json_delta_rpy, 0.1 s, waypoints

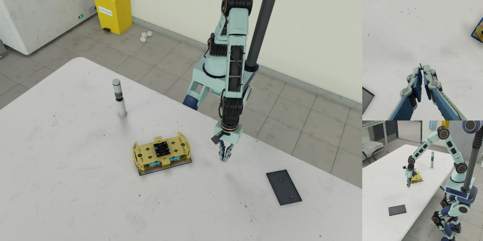R 445 254 839, 10 11 -99, 6 -99 -10, 6. Base. Camera 1087 396 1830, -55 -31 -77, -52 85 3

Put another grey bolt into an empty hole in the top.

{"arm": {"position": {"x": 23.5, "y": -114.7, "z": 10.0}, "rotation": {"roll": 10.1, "pitch": 3.3, "yaw": -34.7}, "grip": 0.04}, "base": {"forward": 0.0, "left": -0.1, "turn_left": 0.0}}
